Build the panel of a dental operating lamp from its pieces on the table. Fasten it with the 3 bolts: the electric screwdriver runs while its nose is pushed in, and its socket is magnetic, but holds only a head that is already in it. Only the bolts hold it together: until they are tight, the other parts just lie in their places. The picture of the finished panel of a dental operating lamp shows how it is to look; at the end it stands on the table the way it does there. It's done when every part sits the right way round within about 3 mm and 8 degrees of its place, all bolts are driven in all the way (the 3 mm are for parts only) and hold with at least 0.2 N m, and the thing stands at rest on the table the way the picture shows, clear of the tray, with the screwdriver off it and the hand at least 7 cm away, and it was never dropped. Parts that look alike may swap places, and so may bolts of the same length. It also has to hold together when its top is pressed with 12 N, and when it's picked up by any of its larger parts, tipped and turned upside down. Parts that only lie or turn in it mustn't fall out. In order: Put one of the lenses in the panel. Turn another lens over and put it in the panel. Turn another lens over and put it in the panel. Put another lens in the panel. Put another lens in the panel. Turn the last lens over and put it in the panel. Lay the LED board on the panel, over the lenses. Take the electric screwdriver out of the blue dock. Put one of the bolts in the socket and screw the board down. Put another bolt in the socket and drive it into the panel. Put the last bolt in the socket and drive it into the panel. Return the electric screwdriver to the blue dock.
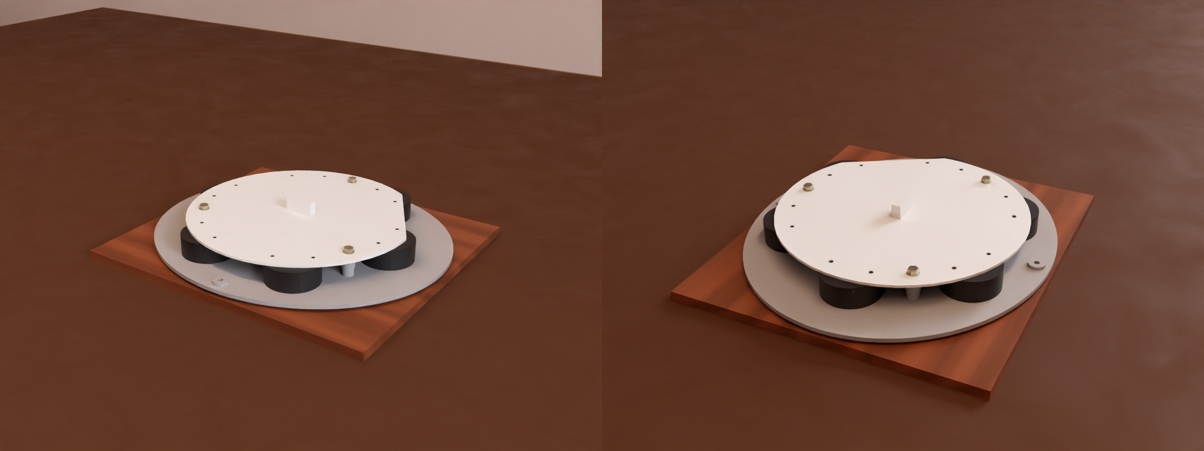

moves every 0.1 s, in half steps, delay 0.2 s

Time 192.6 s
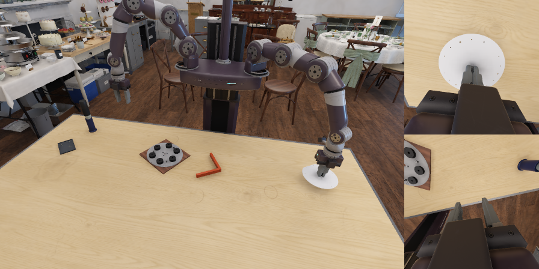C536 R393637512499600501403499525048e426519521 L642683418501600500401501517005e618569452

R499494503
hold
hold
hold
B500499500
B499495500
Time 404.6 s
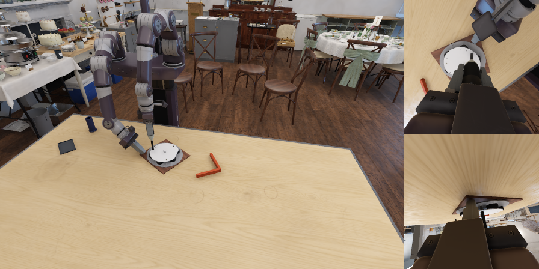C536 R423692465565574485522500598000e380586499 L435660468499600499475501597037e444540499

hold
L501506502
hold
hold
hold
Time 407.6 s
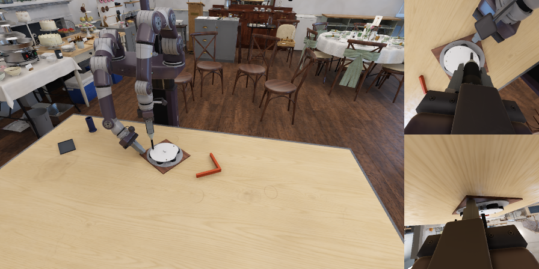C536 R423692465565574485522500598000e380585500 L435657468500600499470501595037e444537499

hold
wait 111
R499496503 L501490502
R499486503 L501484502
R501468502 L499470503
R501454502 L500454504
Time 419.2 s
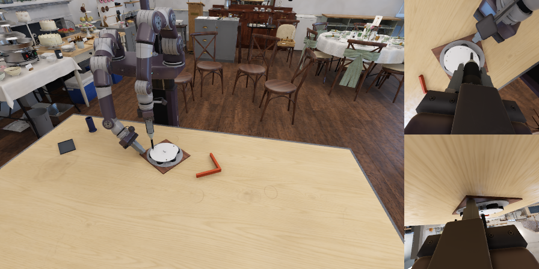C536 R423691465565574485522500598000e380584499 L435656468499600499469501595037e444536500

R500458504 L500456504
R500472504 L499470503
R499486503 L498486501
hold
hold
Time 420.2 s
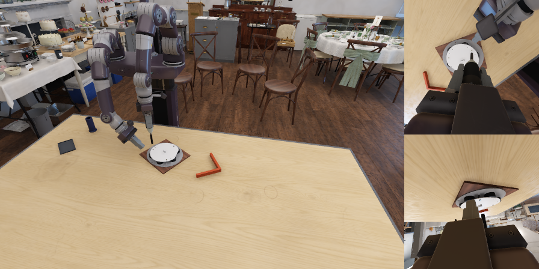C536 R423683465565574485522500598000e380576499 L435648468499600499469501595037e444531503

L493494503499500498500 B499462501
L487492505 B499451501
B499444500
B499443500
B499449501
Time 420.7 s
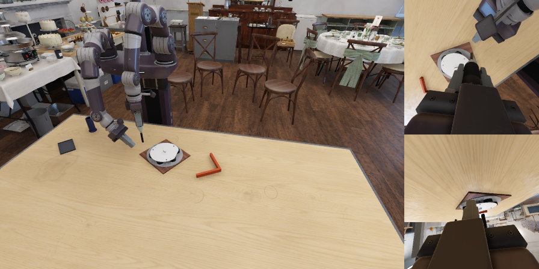C536 R403683469565574485522500598000e360576503 L415648473500600499469501595037e424530507

B500460501
B500474500
B500489500
hold
hold
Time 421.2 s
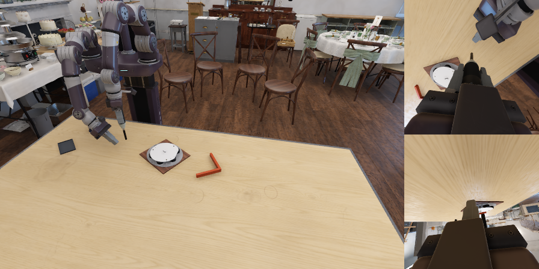C536 R385683473566574485522500598000e343576507 L397648476500600499469501595037e407530511

hold
hold
hold
hold
hold
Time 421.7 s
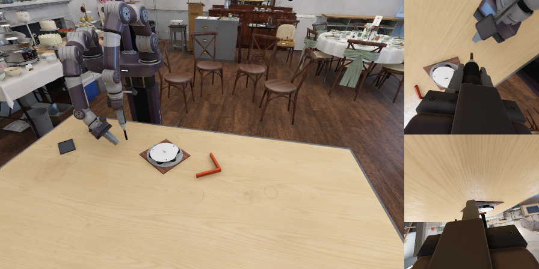C536 R386683473565574485522500598000e343576507 L399648476500600499469501595037e407530511

hold
R501498502
R499498503
hold
hold
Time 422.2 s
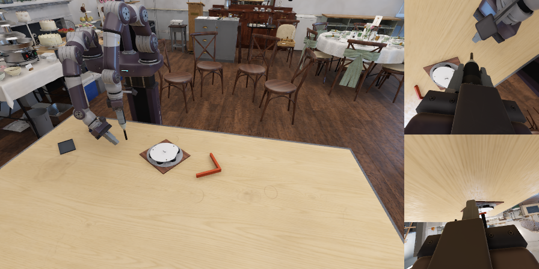C536 R386683473565574486521500598000e343576507 L399648476500600499469501595037e407530511

hold
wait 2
R495498504500500500540 L495494504
R486496508501500502500 L487494510
R465494515500500506500 L470492521
R437494526502500510500 L446486538
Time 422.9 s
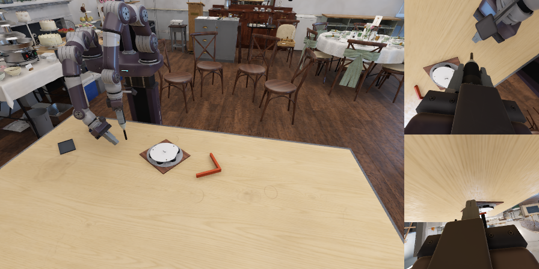C536 R386683473565575486521500598015e343576507 L398648477500600499469501595037e407530511

R414492534504500514500 L426482551
R402492539504500516500 L414480558
R395490540505500517500 L408482560
R394490542505500517500 L408482560
R394488542503500518500 L411482561
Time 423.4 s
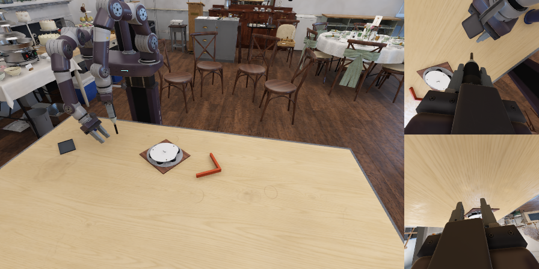C536 R363681481555582487522500598040e330567506 L378645489500600498469502595037e395526520

R394488542504498520500 L411482561
R394488542506498519500 L410482564
R396490542506500519500 L410480564
R397490544506500519500 L411480561
R397490544506500519500 L411482561
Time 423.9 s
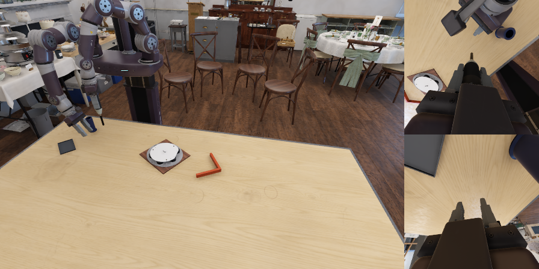C536 R335679491542590490522501598040e313558510 L354641505500600498469502595037e382525531

R394490542506500519500 L413484561
R395490540506500519500 L418484558
R395488540504500520500 L430484549
R396488542504500520500 L454488535
R396490542506500519500 L475490519
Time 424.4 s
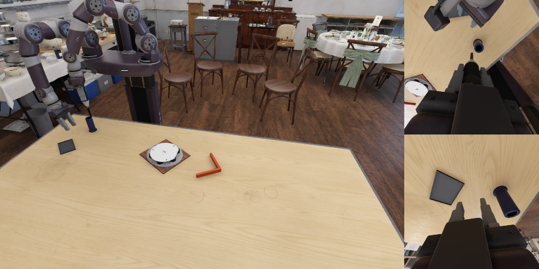C536 R307676502527596494522500598040e297552516 L332637519500600498469502595037e372526541

R396490542506500519500
R396488542506500519500
R396488542504500520500 L503496501
R399488543504500520500
R404488540505500517500
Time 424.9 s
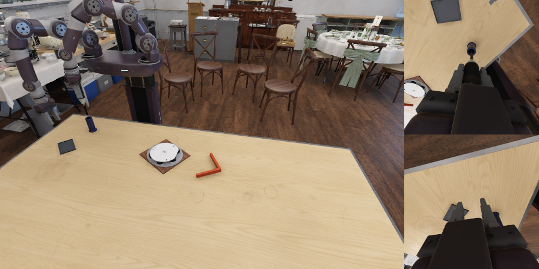C536 R279673512511599497521500598040e282548526 L329637521499600499469501595037e370527542

R418488537504500516500
R444490526503500512500
R469494515501500508500
R488496507
hold
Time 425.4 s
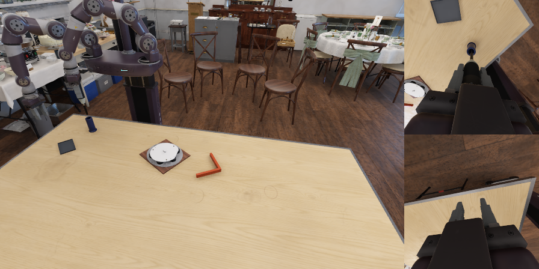C536 R260671519501600499521501598040e274546533 L329637522500600499469501595037e370527542

hold
hold
hold
hold
hold
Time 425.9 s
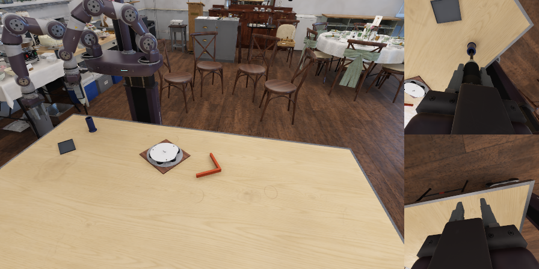C536 R260671519500600499521501598040e274546533 L329637522500600499469501595037e370527542

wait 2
L503502501
L504512498
L504528498
L502542499
L503552501
L503554501
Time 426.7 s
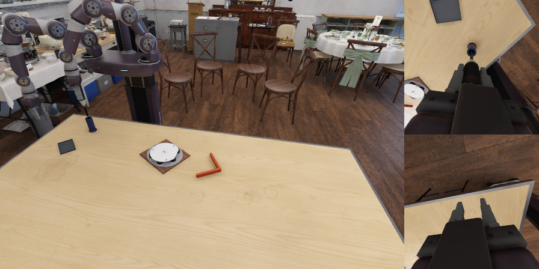C536 R260671519500600499521501598040e274546533 L329640521500600499469501595037e369529541

L504556500
L504556500
L503548503
L503534503
L503516503
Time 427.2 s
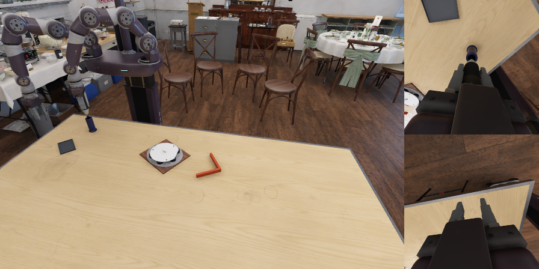C536 R260671519500600499521501598040e274546533 L329656521500600499469501595037e364540538

hold
L503498501
L503496501
hold
hold
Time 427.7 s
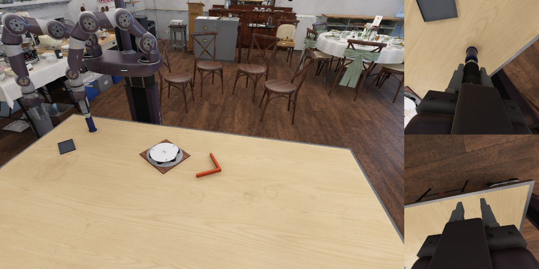C536 R260671519500600499521501598040e274546533 L329661521499600499469501595037e362544537

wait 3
L503496501502500499500
hold
L501498502
L503500501
L503502501
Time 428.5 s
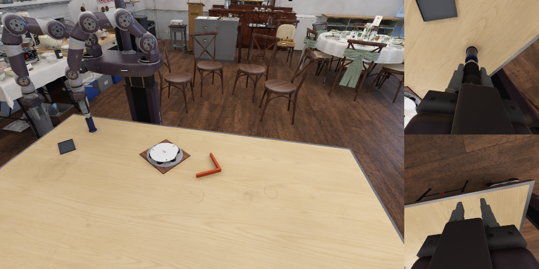C536 R260671519500600499521501598040e274546533 L329661521500600500469500595037e362544537

L504504500
L503504501
L503502501
L503502501
L503502501
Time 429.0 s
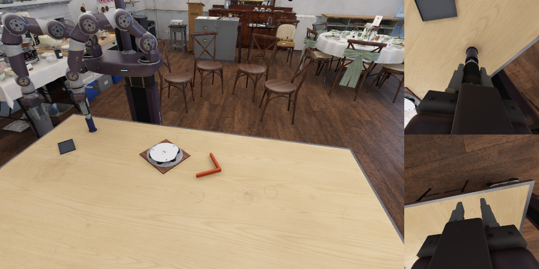C536 R260671519500600499521501598040e274546533 L329663521500600500469500595037e362546537

L503502501
L503500501
L503500503
hold
hold
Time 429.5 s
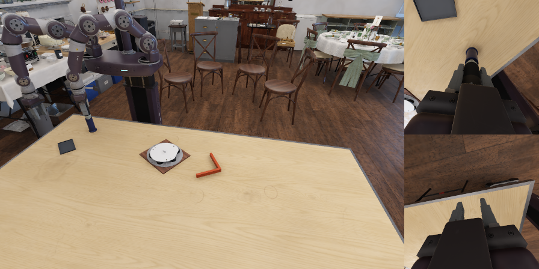C536 R260671519500600499521501598040e274546533 L329664521500600500469500595037e361547536

hold
hold
hold
L503498501500500500525
hold
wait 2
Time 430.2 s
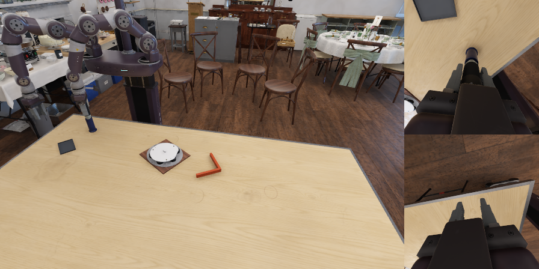C536 R260671519500600499521501598040e274546533 L329664521499600500469500595062e361547536

hold
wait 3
L503494501
L503482501
L503464501
L503442503
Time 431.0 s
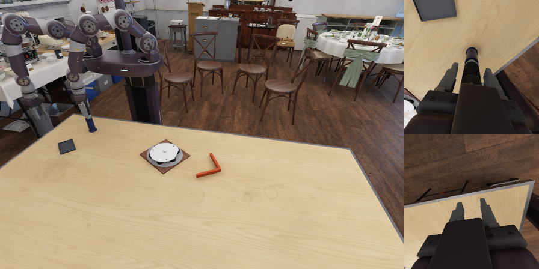C536 R260671519500600499521501598040e274546533 L329664521500600500469500595062e362546537

L503422503
L503410503
L503412503
L503430501
L502452499
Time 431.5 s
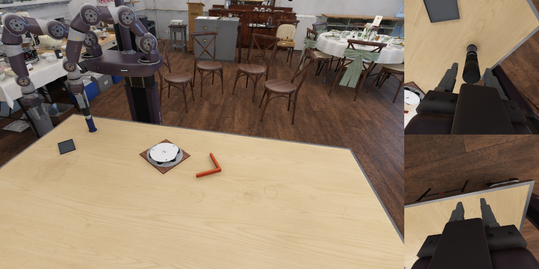C536 R260671519500600499521501598040e274546533 L329645521499600499469500595062e368531540

L504476500
L503492501
hold
hold
hold
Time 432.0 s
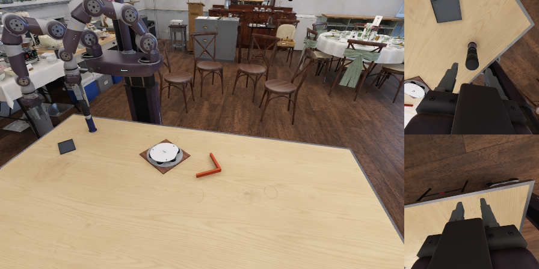C536 R260671519500600499521501598040e274546533 L329637521500600500469500595062e370527541

hold
hold
hold
hold
hold
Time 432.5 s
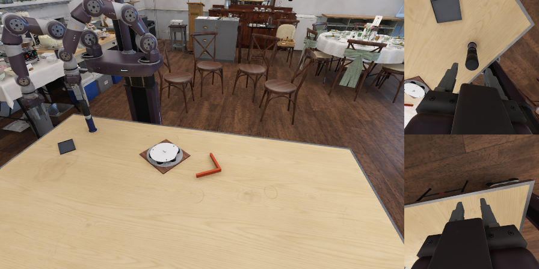C536 R260671519500600499521501598040e274546533 L329637521500600500469500595062e370527541

hold
hold
hold
hold
hold
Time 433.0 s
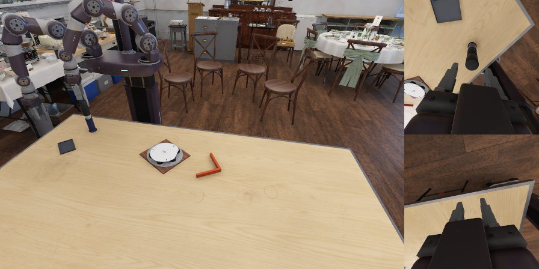C536 R260671519500600499521501598040e274546533 L329637521500600500469500595062e370527541

done
